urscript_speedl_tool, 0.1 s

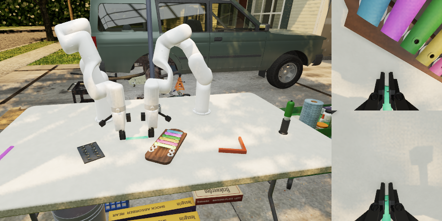R -235 573 953, 4 100 1, -16 0 99, 6. L -81 574 979, -4 100 0, 17 0 -99, 7. Camera 1360, 0 41 91, 100 0 0

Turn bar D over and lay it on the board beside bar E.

speedl(in_tool([-0.016, 0.001, -0.005, 0.00, 0.00, 0.00]), a=5) # right
rq_move(232) # right
speedl(in_tool([-0.020, 0.001, -0.009, 0.00, 0.00, 0.00]), a=5) # left
rq_move(230) # left
